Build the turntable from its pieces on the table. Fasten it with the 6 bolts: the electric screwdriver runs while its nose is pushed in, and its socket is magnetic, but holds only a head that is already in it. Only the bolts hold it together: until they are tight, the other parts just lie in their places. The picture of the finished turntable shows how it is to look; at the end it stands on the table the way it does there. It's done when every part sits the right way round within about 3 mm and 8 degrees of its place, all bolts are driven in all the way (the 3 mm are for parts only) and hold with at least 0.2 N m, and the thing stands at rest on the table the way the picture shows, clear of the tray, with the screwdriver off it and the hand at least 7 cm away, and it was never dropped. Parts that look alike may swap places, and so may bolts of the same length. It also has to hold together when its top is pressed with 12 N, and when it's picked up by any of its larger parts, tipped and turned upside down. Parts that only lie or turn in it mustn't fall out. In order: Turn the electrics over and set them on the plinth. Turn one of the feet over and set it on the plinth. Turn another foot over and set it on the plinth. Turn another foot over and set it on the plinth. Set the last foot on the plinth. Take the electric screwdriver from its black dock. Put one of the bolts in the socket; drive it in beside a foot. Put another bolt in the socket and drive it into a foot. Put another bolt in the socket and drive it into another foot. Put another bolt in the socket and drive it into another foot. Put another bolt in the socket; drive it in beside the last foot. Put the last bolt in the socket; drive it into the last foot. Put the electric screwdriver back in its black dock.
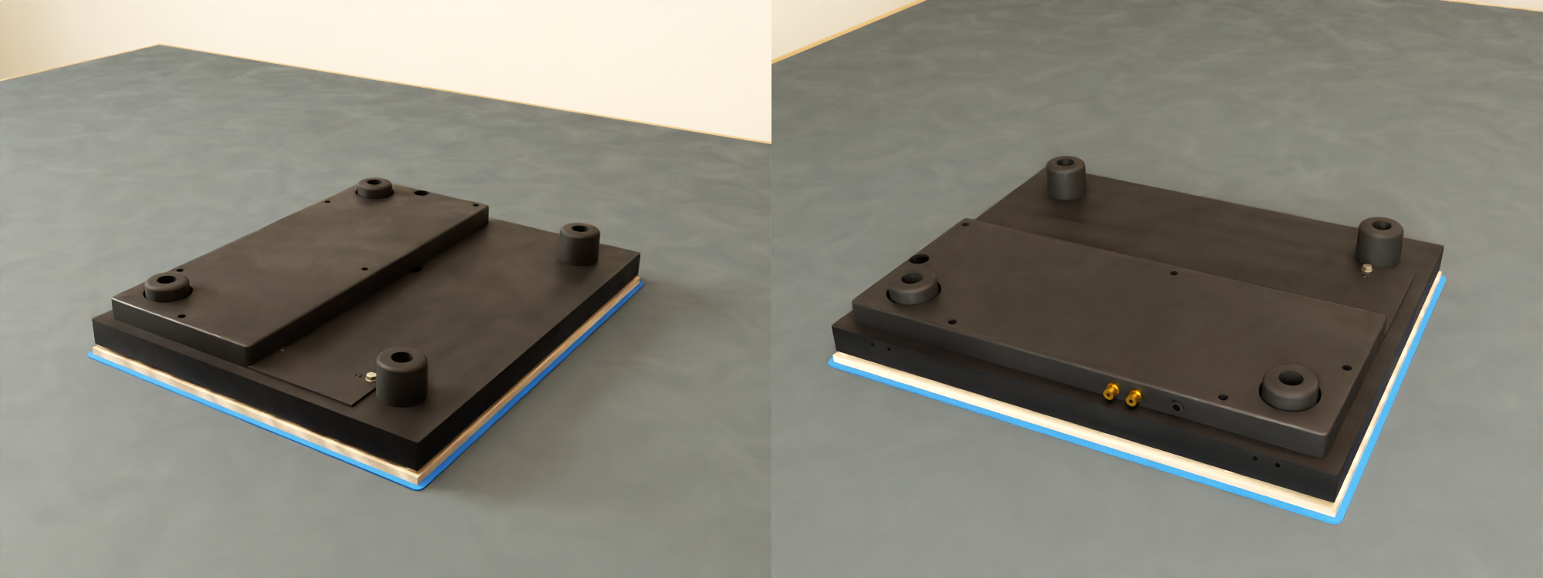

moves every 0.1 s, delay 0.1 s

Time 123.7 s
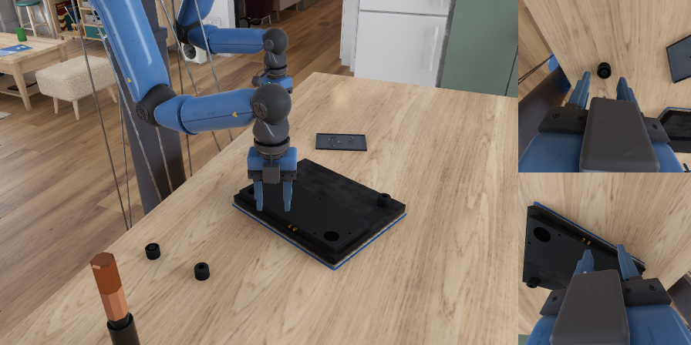C532 R505637440500600501400500509046e442596485 L511645571500600500564500423050e442585614

hold
hold
hold
hold
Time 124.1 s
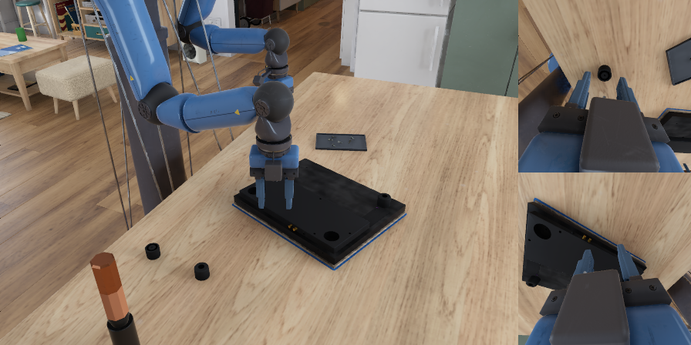C532 R505637441500600501400500509046e442596486 L511645572500600500564500423050e442585614

hold
hold
hold
hold
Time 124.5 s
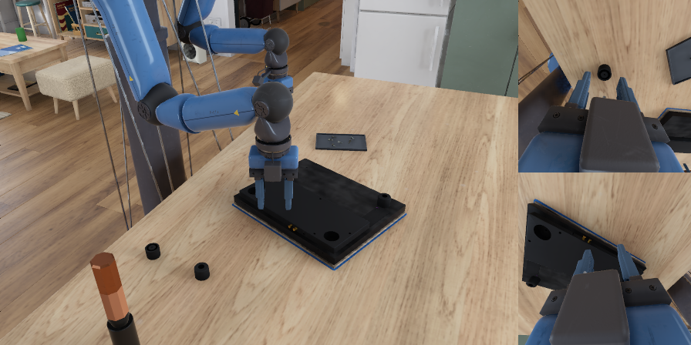C532 R505637441500600501400500509046e442596486 L511645572500600500564500423050e442585614

hold
hold
hold
hold
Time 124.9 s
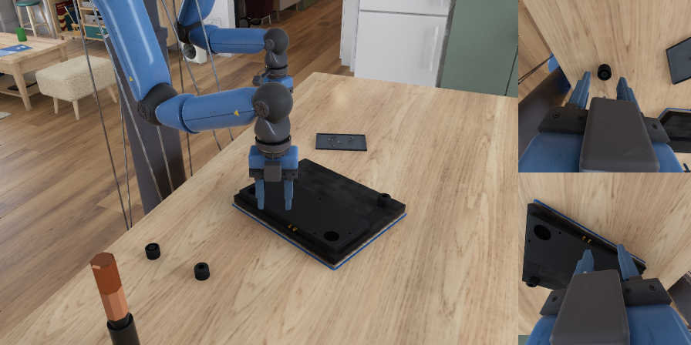C532 R505637441500600501400500509046e442596486 L511645572500600500564500423050e442585614

hold
hold
hold
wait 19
L500502500
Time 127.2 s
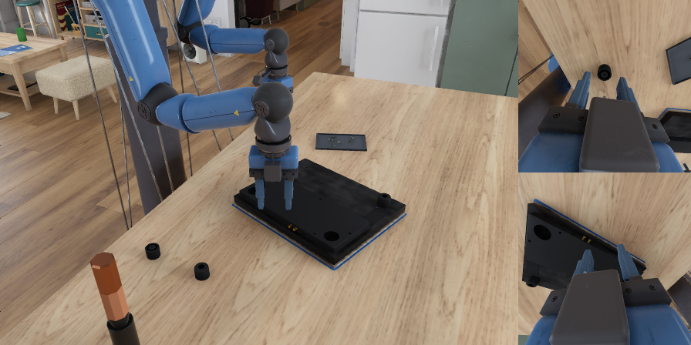C532 R505637441500600501400500509046e442596486 L511645572500600500564500423050e442585614

L500505500
L500508500
L500511499
L499513499
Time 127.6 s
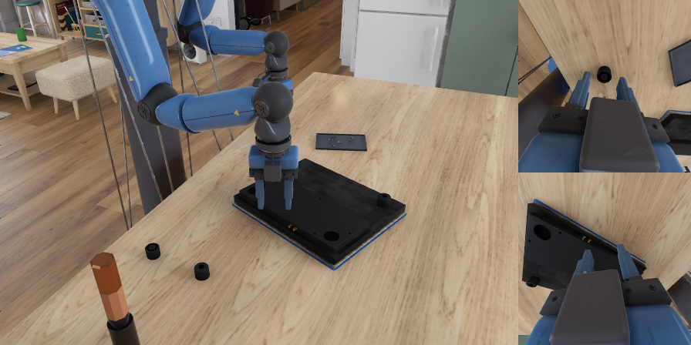C532 R505637441500600501400500509046e442596486 L511648572500600500564500423050e442585614

L499512500
L499508501
L500505500500500500460
L499503500500500500460
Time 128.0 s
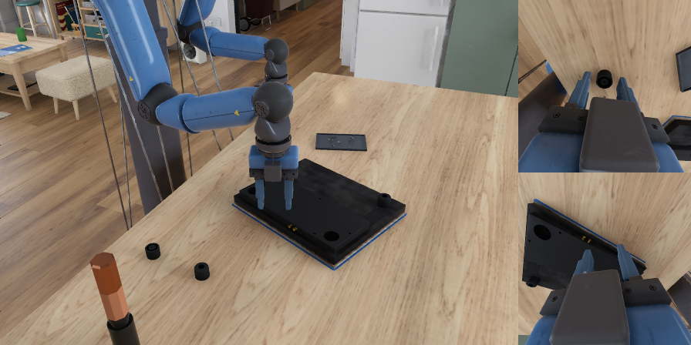C532 R505637441500600501400500509046e442596486 L511653572500600500564500423050e443586614

L499501500500500500460
L500501501500500500460
hold
hold
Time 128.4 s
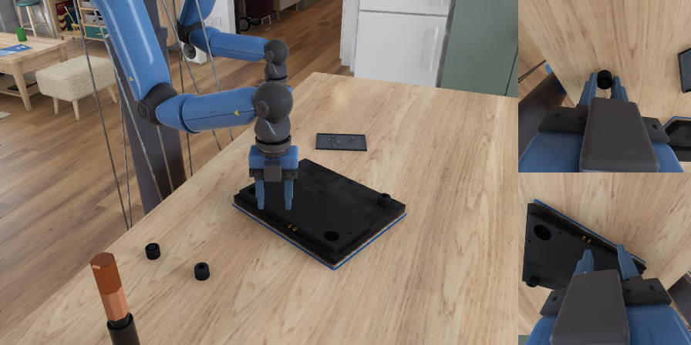C532 R505637441500600501400500509046e442596486 L511653572500600500564500423028e443585614

hold
L500500500
hold
hold
hold
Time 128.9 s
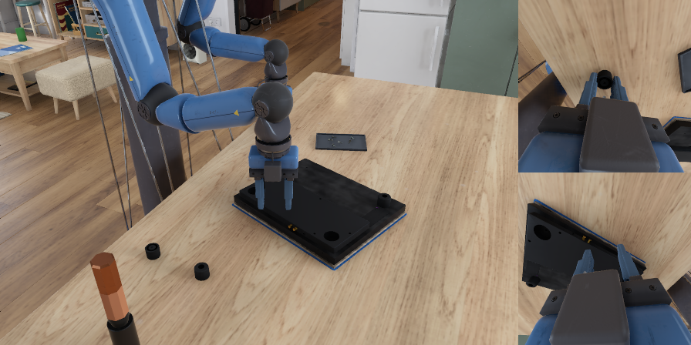C532 R505637441500600501400500509046e442596486 L511653572500600500564500423028e443586614

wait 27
R500500501500500500504
R502499506503499499500 L500497500
R504499512506497497500 L500493500
R506499521511495494500 L500490495498501501500
